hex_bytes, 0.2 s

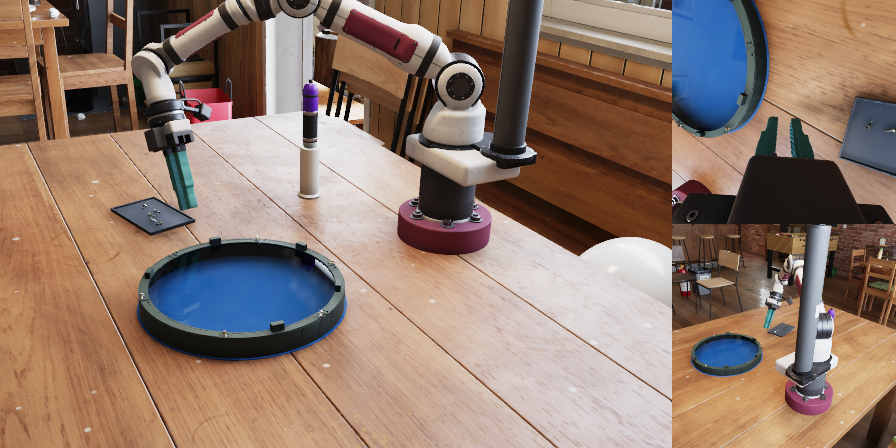R -244 508 1210, 26 91 -34, -64 42 64, 14. Camera 585, 1 41 91, 100 -3 0

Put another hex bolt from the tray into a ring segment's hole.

7C59DA74F6D37E962FD2D
